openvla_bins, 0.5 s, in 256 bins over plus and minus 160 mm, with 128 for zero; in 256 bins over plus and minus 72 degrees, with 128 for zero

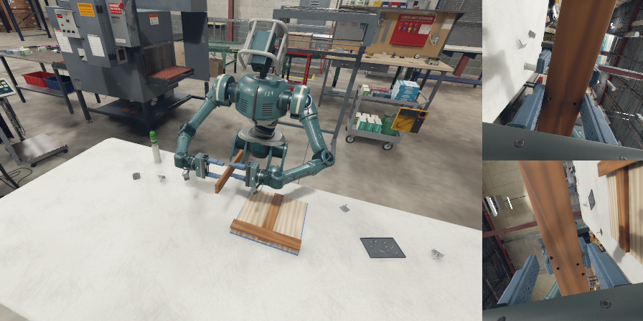R -89 45 1050, 94 23 -26, -4 83 56, 64. L -42 43 1061, -94 -21 27, 3 -84 -55, 46. Base. Camera 1595, 4 -82 -56

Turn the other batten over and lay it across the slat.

83 106 150 129 117 142 130 163 145 128 81 146 114 84 128 128 128
